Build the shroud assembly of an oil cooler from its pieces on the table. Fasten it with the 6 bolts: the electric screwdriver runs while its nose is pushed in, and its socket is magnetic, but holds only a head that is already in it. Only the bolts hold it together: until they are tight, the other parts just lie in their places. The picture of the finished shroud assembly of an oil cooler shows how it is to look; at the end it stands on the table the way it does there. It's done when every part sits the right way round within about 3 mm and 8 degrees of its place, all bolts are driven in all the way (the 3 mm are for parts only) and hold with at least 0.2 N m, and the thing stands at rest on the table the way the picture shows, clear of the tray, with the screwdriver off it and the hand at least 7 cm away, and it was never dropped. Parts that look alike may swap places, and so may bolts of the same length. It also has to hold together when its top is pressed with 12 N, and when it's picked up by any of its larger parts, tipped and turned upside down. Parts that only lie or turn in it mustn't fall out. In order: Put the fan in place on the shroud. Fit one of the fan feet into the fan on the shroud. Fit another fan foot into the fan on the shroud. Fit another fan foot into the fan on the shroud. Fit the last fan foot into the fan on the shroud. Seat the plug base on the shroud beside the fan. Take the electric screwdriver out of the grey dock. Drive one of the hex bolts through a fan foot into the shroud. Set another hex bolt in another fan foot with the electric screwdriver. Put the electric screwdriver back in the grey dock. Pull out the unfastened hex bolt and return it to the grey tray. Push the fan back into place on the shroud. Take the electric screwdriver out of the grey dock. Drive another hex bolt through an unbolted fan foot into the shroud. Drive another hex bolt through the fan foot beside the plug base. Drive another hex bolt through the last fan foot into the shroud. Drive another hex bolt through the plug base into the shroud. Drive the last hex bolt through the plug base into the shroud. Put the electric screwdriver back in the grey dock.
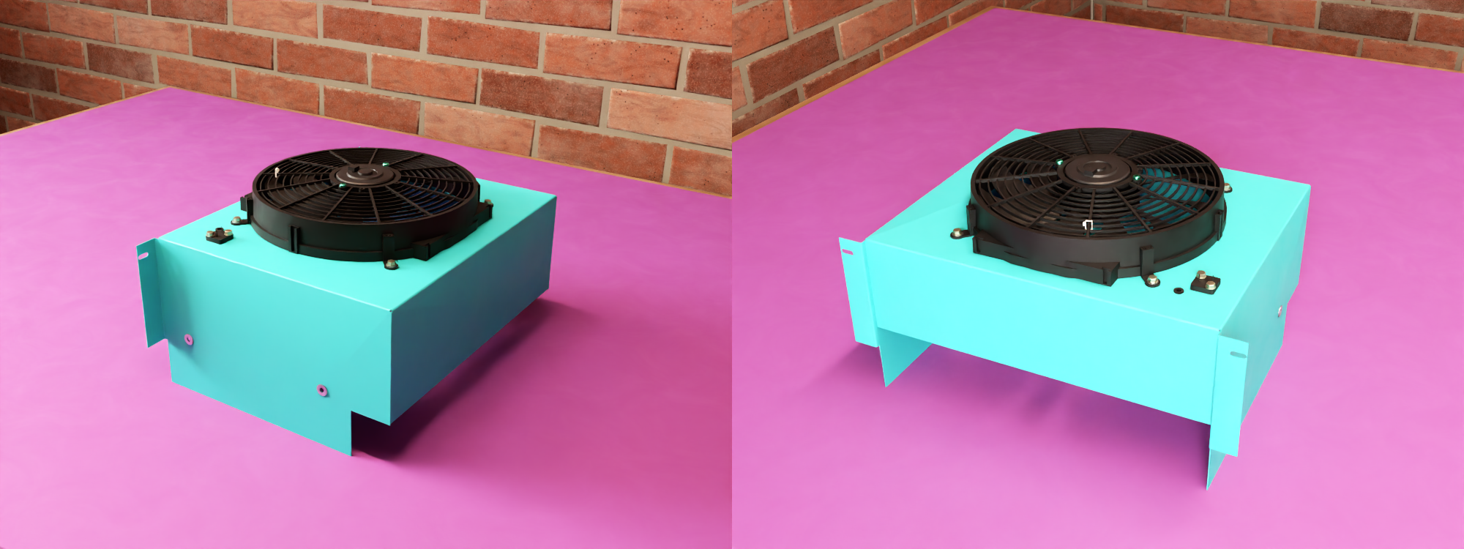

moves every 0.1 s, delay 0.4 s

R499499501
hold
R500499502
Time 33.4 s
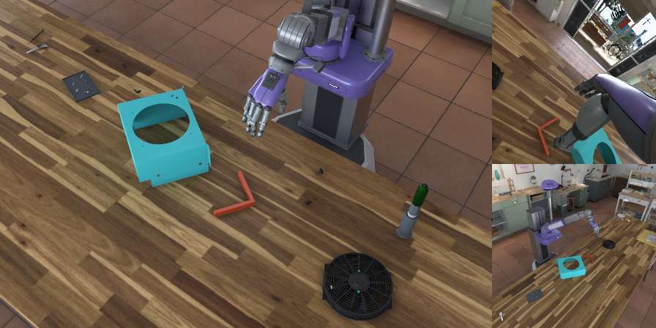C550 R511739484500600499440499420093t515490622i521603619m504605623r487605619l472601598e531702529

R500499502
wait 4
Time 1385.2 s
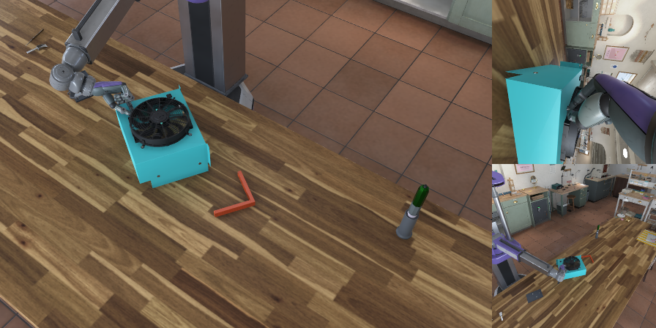C550 R403798554559560447570493571000t512541622i517555621m507534573r492529564l484531556e364763583

Ri501494498
hold
hold
hold
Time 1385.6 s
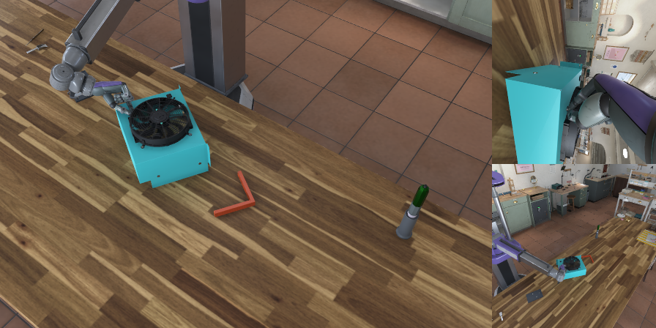C550 R403797554559560447570493571000t512541622i517554621m507533571r492529564l484531556e364763583

hold
hold
Rt506509497
hold
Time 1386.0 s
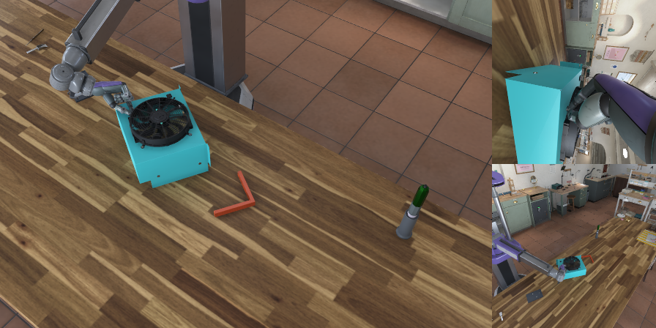C550 R403797554559560447570493571000t512541622i517555621m507533570r492529564l484531556e364763583

hold
hold
hold
hold
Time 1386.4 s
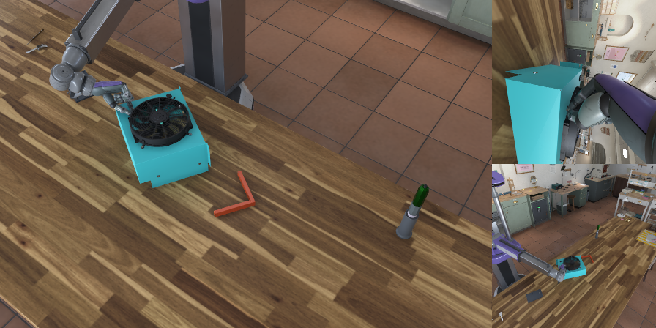C550 R403797554559560447570493571000t512541622i517555621m507533570r492529564l484531556e364763583

hold
hold
hold
hold
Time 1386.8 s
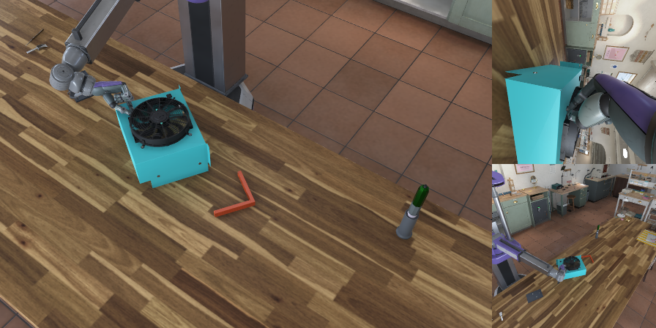C550 R403797554559560446570493571000t513541622i517555621m507533570r492529564l484531556e364763583

hold
hold
hold
hold
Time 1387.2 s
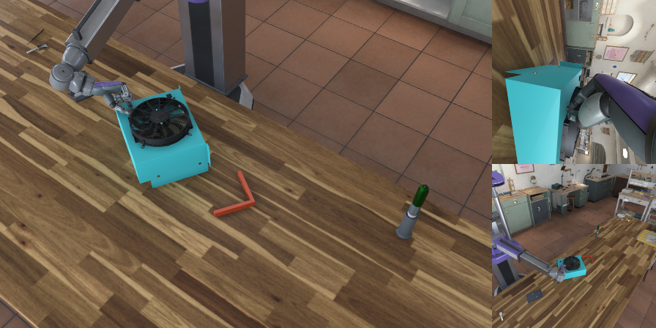C550 R403797554559560447570493571000t513541622i517555621m507533570r492529564l484531556e364763583

Rt506508497i501494498
Rt506507498i501495499m500500501l500500502
R500499501m500500502r499501500l500500503
Rm500500503r499501501
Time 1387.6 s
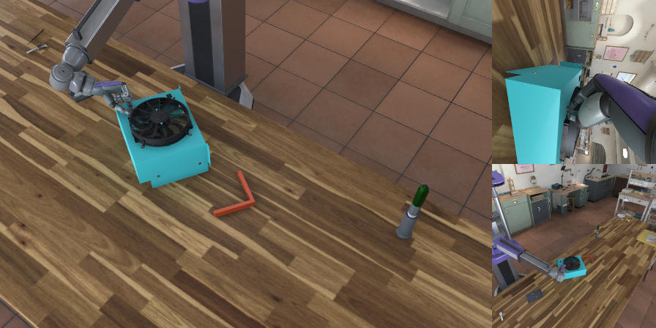C550 R403797554559560447570493571000t513541622i517555621m507533570r492529564l484531556e364763583

Rl500500503
Rm500500502
Ri500496499
Rl501500502
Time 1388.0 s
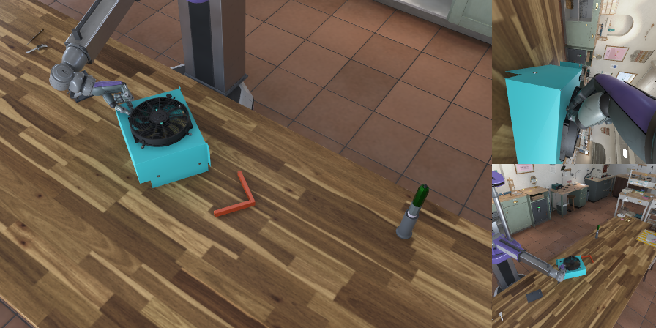C550 R403797554559560447570493571000t513541622i517555621m507533572r492529565l483531558e364762583

Rr500500499
hold
Rr500500499
R500500500t504507498
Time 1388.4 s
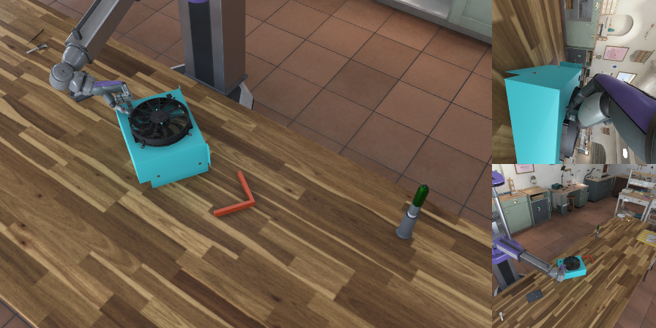C550 R403797554559560447570493571000t514541622i517554621m507533573r492530566l483531559e364762583

R500499500
hold
Rt502507497
Rt502510497i501495498
